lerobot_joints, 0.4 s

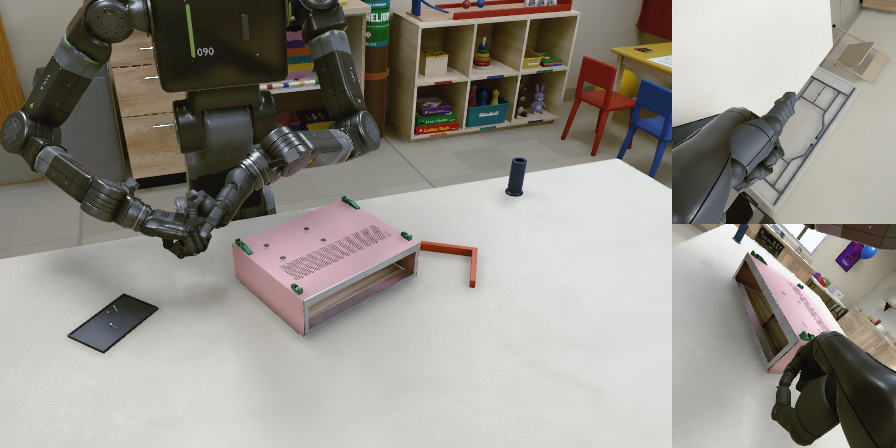R joints -7 41 -24 110 84 -49 -66, 292 -131 66, 10 32 -94, 25 91 34, 0, tips 18 38 106, 19 51 108, 6 43 70, -10 40 63, -21 40 57. L joints 35 7 -45 89 64 -43 121, 486 -167 307, 6 -96 28, -45 23 87, 0, tips 66 -95 80, 21 -42 77, 5 -34 70, -11 -32 68, -29 -46 76. Torso joints 394. Base. Camera 1390 -193 792, -81 27 -52, 32 95 0
{"right_j1.pos": -7.0, "right_j2.pos": 41.4, "right_j3.pos": -23.7, "right_j4.pos": 109.7, "right_j5.pos": 83.5, "right_j6.pos": -48.7, "right_j7.pos": -66.2, "right_grip.pos": 0, "right_thumb_x.pos": 17.6, "right_thumb_y.pos": 38.5, "right_thumb_z.pos": 106.2, "right_index_x.pos": 19.1, "right_index_y.pos": 51.1, "right_index_z.pos": 108.1, "right_middle_x.pos": 6.4, "right_middle_y.pos": 43.2, "right_middle_z.pos": 70.3, "right_ring_x.pos": -9.6, "right_ring_y.pos": 40.4, "right_ring_z.pos": 62.6, "right_little_x.pos": -21.3, "right_little_y.pos": 40.0, "right_little_z.pos": 56.6, "left_j1.pos": 35.3, "left_j2.pos": 7.3, "left_j3.pos": -45.1, "left_j4.pos": 89.2, "left_j5.pos": 64.0, "left_j6.pos": -42.6, "left_j7.pos": 121.2, "left_grip.pos": 0, "left_thumb_x.pos": 65.6, "left_thumb_y.pos": -94.8, "left_thumb_z.pos": 79.7, "left_index_x.pos": 21.4, "left_index_y.pos": -41.6, "left_index_z.pos": 77.1, "left_middle_x.pos": 4.9, "left_middle_y.pos": -34.1, "left_middle_z.pos": 69.6, "left_ring_x.pos": -10.9, "left_ring_y.pos": -32.1, "left_ring_z.pos": 68.1, "left_little_x.pos": -28.7, "left_little_y.pos": -46.2, "left_little_z.pos": 76.4, "t1.pos": 393.8, "forward.pos": 0.0, "left.pos": 0.0, "turn_left.pos": 0.0}

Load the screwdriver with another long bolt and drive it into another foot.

{"right_j1.pos": -7.3, "right_j2.pos": 43.3, "right_j3.pos": -22.5, "right_j4.pos": 111.8, "right_j5.pos": 85.3, "right_j6.pos": -49.7, "right_j7.pos": -66.1, "right_grip.pos": 0, "right_thumb_x.pos": 17.6, "right_thumb_y.pos": 43.0, "right_thumb_z.pos": 104.2, "right_index_x.pos": 20.1, "right_index_y.pos": 47.1, "right_index_z.pos": 105.1, "right_middle_x.pos": 6.4, "right_middle_y.pos": 43.2, "right_middle_z.pos": 68.4, "right_ring_x.pos": -9.6, "right_ring_y.pos": 40.9, "right_ring_z.pos": 60.6, "right_little_x.pos": -21.3, "right_little_y.pos": 40.0, "right_little_z.pos": 55.1, "left_j1.pos": 35.5, "left_j2.pos": 7.3, "left_j3.pos": -45.1, "left_j4.pos": 89.3, "left_j5.pos": 63.7, "left_j6.pos": -43.0, "left_j7.pos": 121.8, "left_grip.pos": 0, "left_thumb_x.pos": 64.1, "left_thumb_y.pos": -95.7, "left_thumb_z.pos": 79.6, "left_index_x.pos": 21.7, "left_index_y.pos": -42.7, "left_index_z.pos": 73.9, "left_middle_x.pos": 4.9, "left_middle_y.pos": -36.3, "left_middle_z.pos": 64.9, "left_ring_x.pos": -11.0, "left_ring_y.pos": -33.4, "left_ring_z.pos": 64.5, "left_little_x.pos": -28.8, "left_little_y.pos": -46.1, "left_little_z.pos": 75.1, "t1.pos": 393.8, "forward.pos": 0.0, "left.pos": -0.1, "turn_left.pos": 0.0}
